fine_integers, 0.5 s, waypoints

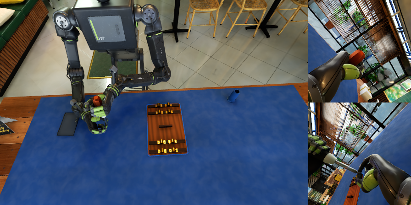R 539 -5 124, 7 99 7, 100 -7 0, 0, tips 18 39 106, 20 52 108, 6 45 64, -10 42 57, -22 41 52. L 556 -54 307, 46 -87 15, -87 -48 -10, 0, tips 35 -64 102, 20 -37 68, 5 -36 68, -9 -32 63, -22 -30 61. Base. Camera 860 225 824, -53 0 -85, 4 100 -2
53873,-529,12356,-12048,-11235,-12952,0,1821,3936,10590,1984,5173,10781,634,4482,6397,-978,4244,5668,-2171,4114,5183,55612,-5351,30731,13989,-9391,17207,0,3505,-6398,10228,1995,-3742,6794,549,-3603,6786,-941,-3197,6347,-2173,-3045,6139,0,0,0

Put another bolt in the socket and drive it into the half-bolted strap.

53867,-528,12361,-12056,-11245,-12947,8,1837,4304,10391,2015,4866,10574,636,4490,6398,-985,4262,5637,-2135,4095,5219,55389,-5401,30589,13752,-9674,16940,0,3457,-6568,10152,2145,-4746,5712,527,-4612,5810,-1109,-4314,5269,-2190,-4036,4650,3,8,0
